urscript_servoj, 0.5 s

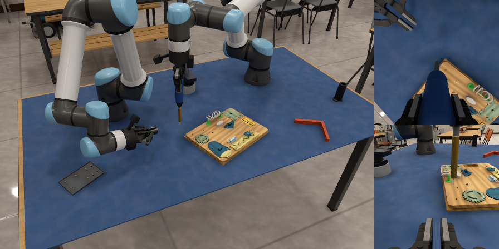R joints -35 17 124 70 55 13, 391 -322 107, -31 91 -26, 95 31 -3, 8. L joints 51 27 64 90 90 109, 385 -196 298, -1 0 -100, -85 53 1, 32. Camera 1337 -579 925, -71 31 -63, 40 92 1
servoj([-0.6133, 0.2950, 2.1681, 1.2153, 0.9591, 0.2256]) # right
rq_move(231) # right
servoj([0.8911, 0.4696, 1.1086, 1.5740, 1.5704, 1.8995]) # left
rq_move(160) # left

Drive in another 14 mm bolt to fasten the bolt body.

servoj([-0.7371, 0.1382, 2.1834, 1.3426, 1.0169, 0.5597]) # right
rq_move(228) # right
servoj([0.7301, 0.4247, 1.2330, 1.6604, 1.5705, 2.0976]) # left
rq_move(255) # left
